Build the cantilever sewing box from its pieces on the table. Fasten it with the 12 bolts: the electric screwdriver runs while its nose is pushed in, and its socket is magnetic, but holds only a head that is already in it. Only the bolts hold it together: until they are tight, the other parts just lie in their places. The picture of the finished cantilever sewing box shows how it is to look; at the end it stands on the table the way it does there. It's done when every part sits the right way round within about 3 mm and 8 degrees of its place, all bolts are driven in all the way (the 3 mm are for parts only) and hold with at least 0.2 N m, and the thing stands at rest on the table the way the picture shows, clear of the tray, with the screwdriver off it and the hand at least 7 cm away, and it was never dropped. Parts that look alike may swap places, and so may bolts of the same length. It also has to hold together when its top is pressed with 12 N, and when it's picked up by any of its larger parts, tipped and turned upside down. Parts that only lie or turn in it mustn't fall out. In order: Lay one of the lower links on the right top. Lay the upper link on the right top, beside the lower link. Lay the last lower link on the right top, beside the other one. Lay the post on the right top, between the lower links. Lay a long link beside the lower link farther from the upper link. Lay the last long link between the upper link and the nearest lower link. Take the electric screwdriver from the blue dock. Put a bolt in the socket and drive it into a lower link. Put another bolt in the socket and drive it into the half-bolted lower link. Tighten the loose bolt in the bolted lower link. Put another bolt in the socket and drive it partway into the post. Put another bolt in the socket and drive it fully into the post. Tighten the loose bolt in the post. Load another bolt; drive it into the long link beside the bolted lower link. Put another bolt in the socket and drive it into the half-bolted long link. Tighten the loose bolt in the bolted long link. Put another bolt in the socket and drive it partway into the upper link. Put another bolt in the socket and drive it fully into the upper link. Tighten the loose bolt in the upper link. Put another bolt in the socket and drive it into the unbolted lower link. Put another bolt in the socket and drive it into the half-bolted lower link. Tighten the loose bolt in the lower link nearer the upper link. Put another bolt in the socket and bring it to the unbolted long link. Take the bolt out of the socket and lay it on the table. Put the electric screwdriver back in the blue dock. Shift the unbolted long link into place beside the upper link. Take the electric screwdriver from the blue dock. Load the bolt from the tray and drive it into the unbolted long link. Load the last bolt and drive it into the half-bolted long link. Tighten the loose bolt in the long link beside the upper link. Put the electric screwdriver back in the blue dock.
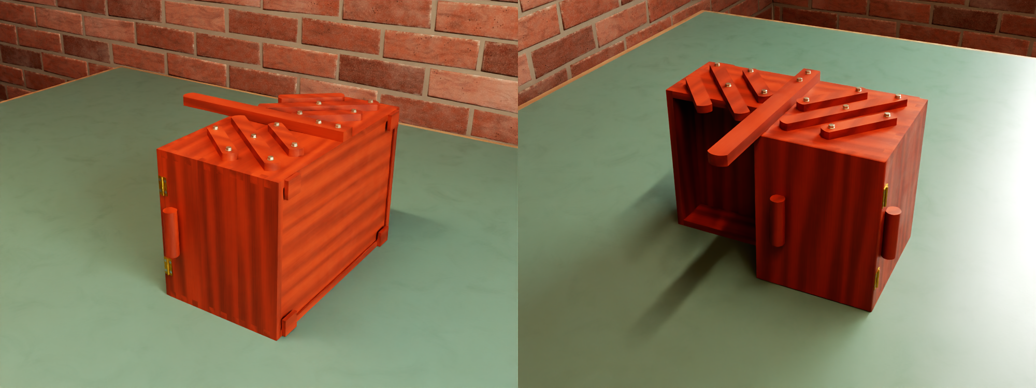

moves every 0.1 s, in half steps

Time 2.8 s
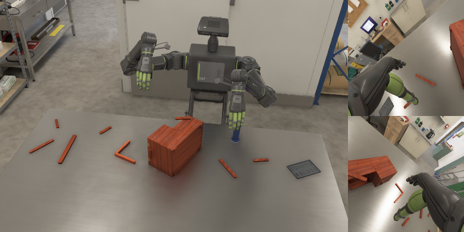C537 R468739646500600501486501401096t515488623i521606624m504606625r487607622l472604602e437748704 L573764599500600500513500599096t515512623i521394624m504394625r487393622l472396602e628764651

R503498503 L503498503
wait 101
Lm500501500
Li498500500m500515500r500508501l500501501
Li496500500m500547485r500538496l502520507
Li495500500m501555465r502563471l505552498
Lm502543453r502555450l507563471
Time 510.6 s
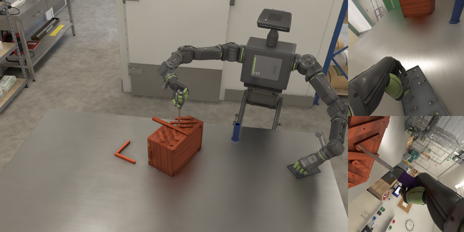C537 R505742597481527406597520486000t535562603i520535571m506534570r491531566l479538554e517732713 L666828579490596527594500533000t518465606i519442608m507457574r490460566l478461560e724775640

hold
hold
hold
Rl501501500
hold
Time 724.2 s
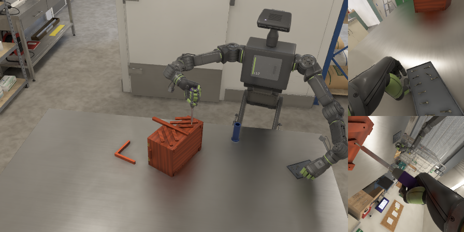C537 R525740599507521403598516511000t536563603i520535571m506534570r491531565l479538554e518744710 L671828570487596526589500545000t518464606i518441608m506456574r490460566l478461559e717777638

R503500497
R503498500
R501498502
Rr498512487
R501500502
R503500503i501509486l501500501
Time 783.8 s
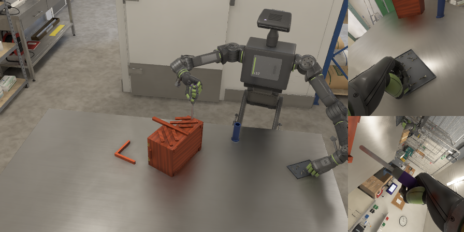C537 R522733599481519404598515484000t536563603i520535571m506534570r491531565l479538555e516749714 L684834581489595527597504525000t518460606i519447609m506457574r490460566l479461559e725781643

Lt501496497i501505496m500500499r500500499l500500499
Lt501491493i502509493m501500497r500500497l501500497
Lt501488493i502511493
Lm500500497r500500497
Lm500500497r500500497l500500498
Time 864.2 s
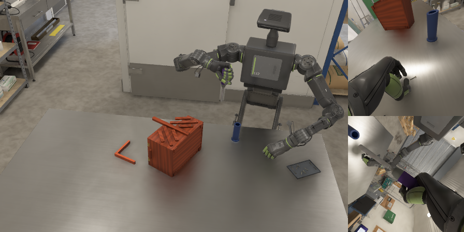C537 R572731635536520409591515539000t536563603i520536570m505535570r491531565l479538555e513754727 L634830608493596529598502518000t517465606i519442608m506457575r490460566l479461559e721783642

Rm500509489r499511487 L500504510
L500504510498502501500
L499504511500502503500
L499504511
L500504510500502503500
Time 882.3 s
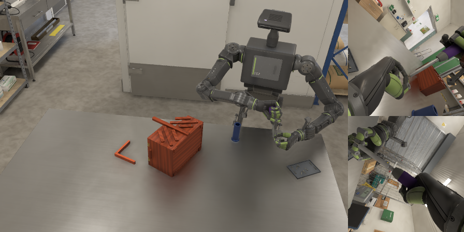C537 R631759593540514409592491539000t536563603i520536570m506535570r491531565l479538555e547774684 L634802610402503520520494598000t518459605i519447607m506455563r490457556l478459551e740801677

L497492503
hold
hold
hold
hold
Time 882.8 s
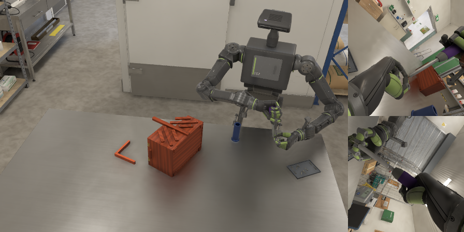C537 R631759593540514409592491539000t536563603i520536570m506535570r491531565l479538555e547774684 L634802610402503520520494598000t517459605i519447607m506455563r490457556l478459551e740801677

Rm499509489
hold
hold
hold
Rm500509489
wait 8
Rm501509489
hold
hold
hold
Rm500509489
hold
Rl501500500
hold
hold
hold
hold
Lt503489493
hold
hold
hold
hold
hold
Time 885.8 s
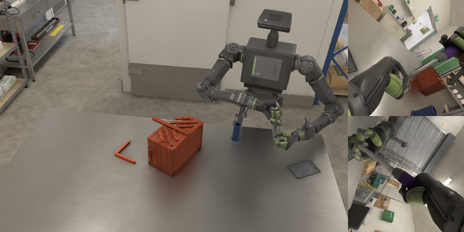C537 R631759593540515409592491539000t536563603i520536570m506535570r491531565l479538554e547774684 L633802610402503520520494598000t517459605i519447607m506455563r490457556l478459551e740801677

Rm499509489
hold
hold
Rm500509489
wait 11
Rm501509489
hold
Rl501500501
hold
Rm500509489
hold
Lt503489493
hold
Ri502509488
hold
hold
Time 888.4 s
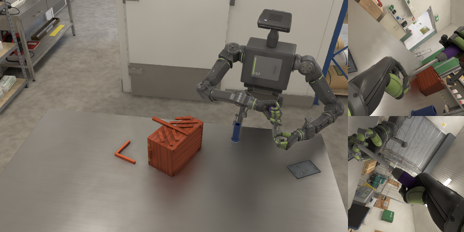C537 R631759593540514409592491539000t536563603i520536570m506535570r491531565l479538555e547774684 L633802610402503520520494598000t518459605i519447607m506455563r490457556l478459551e740801677

Rl501500500
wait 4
Rm499509489
Ri501508487
Rr499512488
Rm500509489
hold
hold
L497494503
L495492504
L494490502
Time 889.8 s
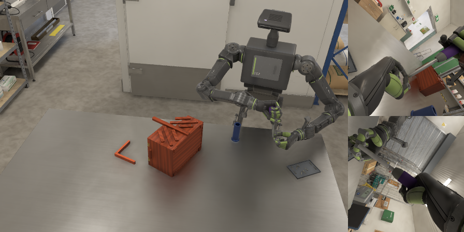C537 R631759593540515410592491539000t536563603i520536570m505535570r491532565l479538555e547774684 L633801611402503520520494598000t518459606i519447607m506455563r490457556l478459551e740800677

Rr499511487 L494490502
L495488504
L495488504
L496490501
L496490501
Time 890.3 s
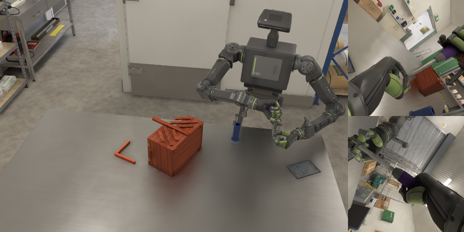C537 R631759593540515410592491539000t536563603i520536570m505535570r491531565l479538555e547773684 L632800611402503520520494598000t518459606i519447607m506455563r490457556l478459551e741799675

hold
hold
hold
Rm501509489
hold
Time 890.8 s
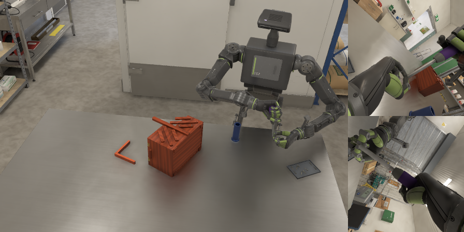C537 R631759593540515410592491539000t536563603i520536570m505535570r491531565l479538555e547773684 L632800611402503520520494598000t518459606i519447607m506455563r490457556l478459551e741799675

L500496503
L501500502
Rm500509489 L501504502
L501506502
L501504502
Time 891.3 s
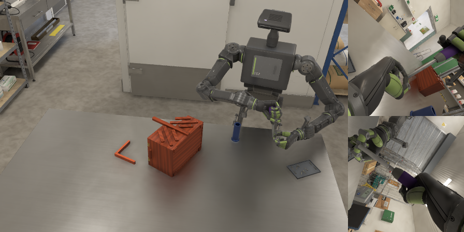C537 R631760593540515410592491539000t536563603i520536570m506535570r491531565l479538554e547774684 L633801610402503520520495598000t518459606i519447607m506455563r490457556l478459551e740800676

L501502502
hold
L500500503
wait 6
R497496503
Rm499509489
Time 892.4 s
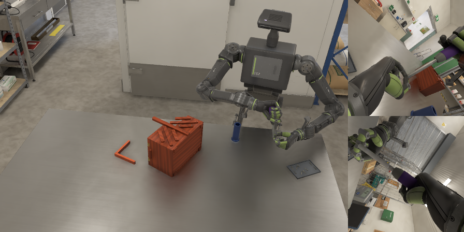C537 R631760593540514409592491539000t536563603i520536570m506535570r491531565l479538555e547774684 L633801610402503520520495598000t518459606i519447607m506455563r490457556l478459551e740800676

hold
hold
hold
Rm500509489
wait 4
Rl500501500
hold
hold
hold
Rl501500500
hold
hold
hold
Rl501499500
hold
hold
hold
Rm501509489
hold
hold
Rm500509489
hold
hold
hold
Rl500501500
Rr498511487
hold
hold
Rm499509489l501500500
Ri502509488
hold
hold
Rm500509489
Rr499511487
Rl501499500 L500500503
hold
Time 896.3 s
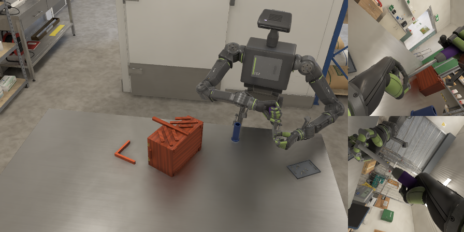C537 R631760593540514409592490539000t536563603i520536570m505535570r491531565l479538554e547774684 L633801610402503520520495598000t519460606i519447607m506455563r490457556l478459551e740800676

hold
hold
Ri501508487
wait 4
Rl500501500 Lt501488493
hold
hold
Rr499511486l501500500
Li503511492
hold
Lt500489493
hold
Rm501509489
hold
Rr499511487
Rm500509489
hold
hold
hold
Rl501499500
hold
hold
Rm499509489
Rr499512487
hold
Rl501500500
hold
Rm500509489l500501500
hold
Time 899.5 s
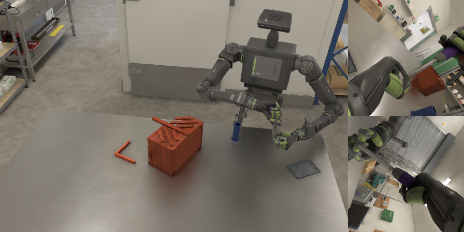C537 R631760593540514409592490539000t536563603i520536570m505535570r491531565l479538554e547775684 L633801610402503520520494598000t519459606i519447607m506455563r490457556l478459551e740801676

Rr499512488
Rl501500500
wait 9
Rr498511487
L500496503t499490494i502510493
Lt500496498i501504498
Lt500501500i500499500
Lt500503500i499497500
